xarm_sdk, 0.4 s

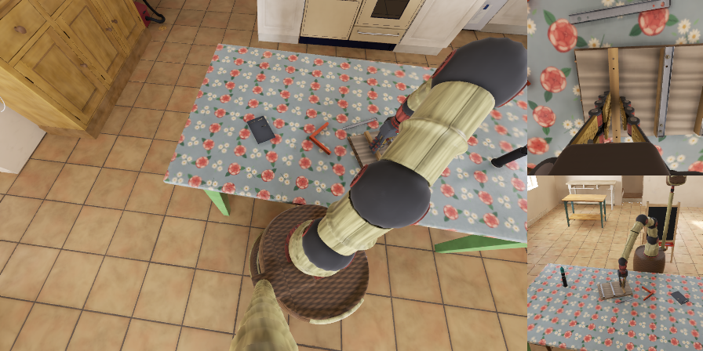R 343 -484 811, 0 -1 -100, -10 -100 1, 16. Base. Camera 31 167 1623, 38 -13 -91, -31 -95 0
arm.set_servo_cartesian([343.1, -483.9, 810.7, 179.5, -0.3, -5.5])
arm.set_gripper_position(104)
base.move(0.0, 0.0, 0.0)

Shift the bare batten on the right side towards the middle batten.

arm.set_servo_cartesian([342.7, -486.0, 806.5, 179.5, -0.3, -5.5])
arm.set_gripper_position(2)
